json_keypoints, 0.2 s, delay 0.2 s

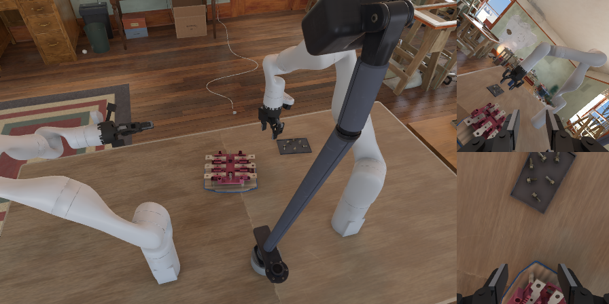R 466 -169 158, 1 1 -100, -95 -32 -1, 62. L 417 308 332, 0 -100 0, -70 0 71, 34. Camera -408 223 989, 68 -17 -71, -25 -97 -1
{"right": {"points": [465.0, -170.0, 277.9, 505.0, -155.4, 158.4, 427.0, -181.9, 157.4]}, "left": {"points": [417.2, 428.5, 331.4, 398.4, 308.5, 351.2, 436.3, 308.4, 312.8]}}

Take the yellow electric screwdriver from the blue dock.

{"right": {"points": [448.7, -243.1, 280.4, 490.7, -215.9, 163.8, 420.2, -258.0, 157.6]}, "left": {"points": [417.2, 428.2, 331.6, 398.4, 308.3, 351.3, 436.4, 308.1, 313.0]}}
